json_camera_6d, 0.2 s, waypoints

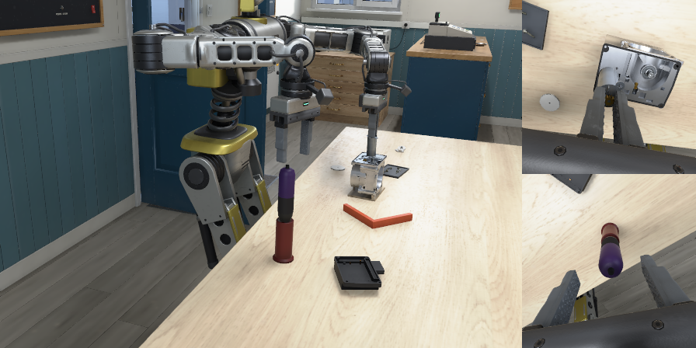R 68 -45 1131, -3 94 33, -65 23 -72, 70. L 333 -123 1617, -1 94 35, -43 31 -85, 11. Base. Camera 1338, 3 -94 -33
{"right": {"position": [0.068, -0.045, 1.131], "rotation": [0.759, 0.234, -0.607, -0.650, 0.232, -0.723], "gripper": 0.070}, "left": {"position": [0.333, -0.123, 1.617], "rotation": [0.902, 0.157, -0.403, -0.432, 0.309, -0.847], "gripper": 0.011}, "base": [0.000, 0.000, 0.000]}

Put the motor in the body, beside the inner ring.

{"right": {"position": [0.068, -0.045, 1.131], "rotation": [0.759, 0.234, -0.608, -0.651, 0.232, -0.723], "gripper": 0.070}, "left": {"position": [0.336, -0.123, 1.618], "rotation": [0.902, 0.162, -0.401, -0.432, 0.293, -0.853], "gripper": 0.000}, "base": [0.000, 0.000, 0.000]}
